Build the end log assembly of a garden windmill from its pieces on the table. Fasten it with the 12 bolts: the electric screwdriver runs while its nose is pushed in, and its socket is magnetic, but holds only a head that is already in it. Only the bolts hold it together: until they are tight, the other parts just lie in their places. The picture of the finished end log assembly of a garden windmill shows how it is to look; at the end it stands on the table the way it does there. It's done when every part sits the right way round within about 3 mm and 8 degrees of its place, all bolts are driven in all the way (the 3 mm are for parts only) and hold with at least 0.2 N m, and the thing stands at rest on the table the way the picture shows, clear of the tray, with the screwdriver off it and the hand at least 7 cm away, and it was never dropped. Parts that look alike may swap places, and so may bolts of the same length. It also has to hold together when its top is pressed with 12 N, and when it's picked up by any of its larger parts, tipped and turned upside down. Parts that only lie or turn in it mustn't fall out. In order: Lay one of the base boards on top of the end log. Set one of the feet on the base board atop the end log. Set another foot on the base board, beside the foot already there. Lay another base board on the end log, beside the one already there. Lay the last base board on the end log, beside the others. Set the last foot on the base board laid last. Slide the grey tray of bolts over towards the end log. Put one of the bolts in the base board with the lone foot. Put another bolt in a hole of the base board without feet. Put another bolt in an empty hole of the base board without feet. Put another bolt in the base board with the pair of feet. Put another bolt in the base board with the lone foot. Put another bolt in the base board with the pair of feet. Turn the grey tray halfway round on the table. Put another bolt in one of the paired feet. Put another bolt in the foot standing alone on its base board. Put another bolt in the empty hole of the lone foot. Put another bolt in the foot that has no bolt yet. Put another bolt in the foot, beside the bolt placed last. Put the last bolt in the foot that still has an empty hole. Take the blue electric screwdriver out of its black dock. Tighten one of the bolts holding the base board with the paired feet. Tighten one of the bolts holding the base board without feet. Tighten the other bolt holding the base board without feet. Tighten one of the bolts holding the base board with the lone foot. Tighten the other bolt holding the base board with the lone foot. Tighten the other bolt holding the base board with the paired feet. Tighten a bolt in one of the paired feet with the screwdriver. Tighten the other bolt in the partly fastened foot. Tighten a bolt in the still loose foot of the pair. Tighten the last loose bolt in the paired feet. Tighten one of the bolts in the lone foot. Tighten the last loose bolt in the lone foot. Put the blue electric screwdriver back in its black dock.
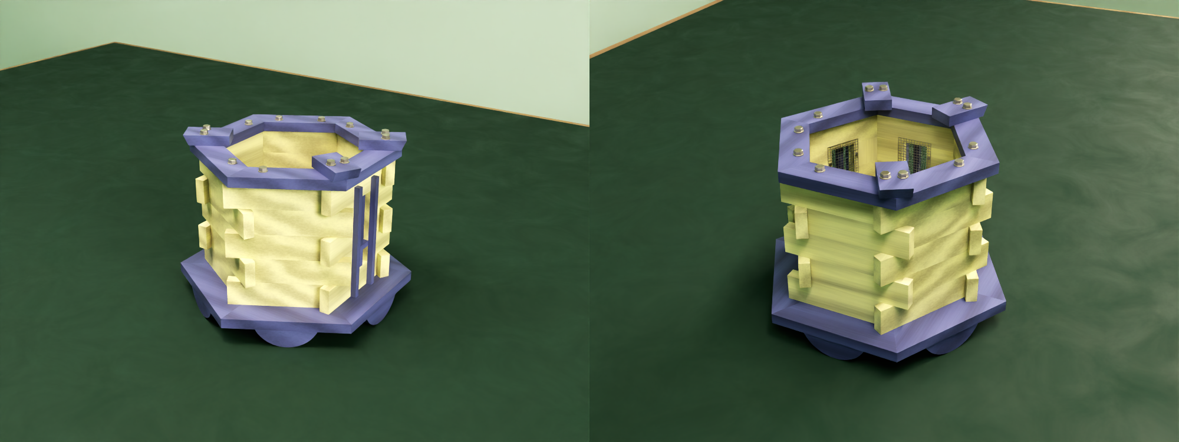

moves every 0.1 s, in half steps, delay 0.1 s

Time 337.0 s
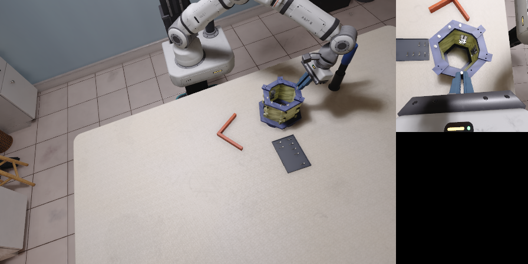C558 R568700408457590500471485595006e518614455

hold
R500502500502500501515
R500500500502500501506
R500500500
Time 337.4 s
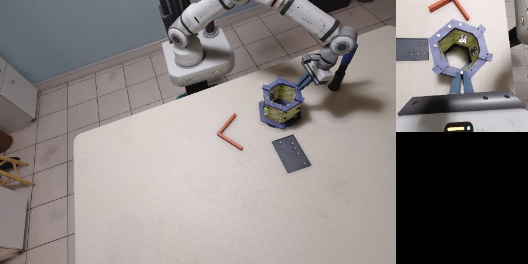C558 R568701408456590501471485594013e519615454

hold
hold
hold
hold
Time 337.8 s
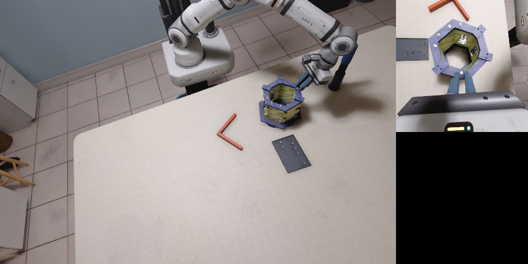C558 R568701408456590501471485594012e519615454

hold
hold
hold
hold
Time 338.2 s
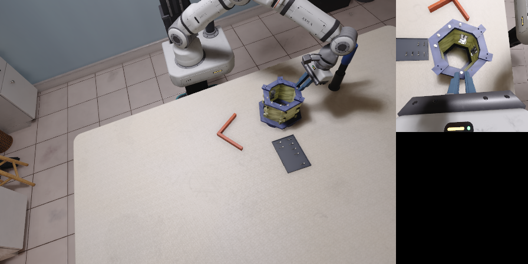C558 R568701408456590501471485594012e519615454

hold
hold
hold
hold
